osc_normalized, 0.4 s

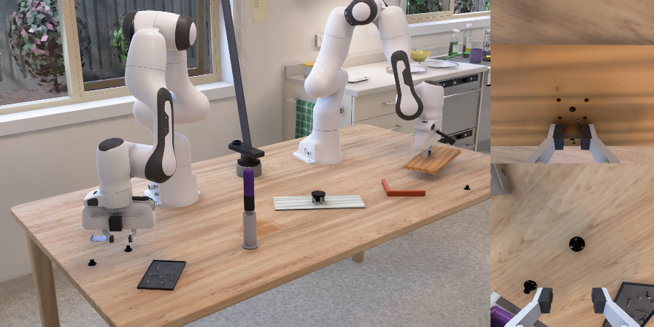R 339 -701 59, 0 0 -100, 60 80 0, 45. L 399 592 65, -1 0 -100, 30 -95 -1, 18. Camera 1762 -1279 768, -77 55 -31, 59 81 -2

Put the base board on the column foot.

[0.000, 0.000, 0.000, 0.000, 0.000, 0.000, -0.13, 0.135, -0.329, 0.084, -0.009, -0.002, -0.606, 1.00]
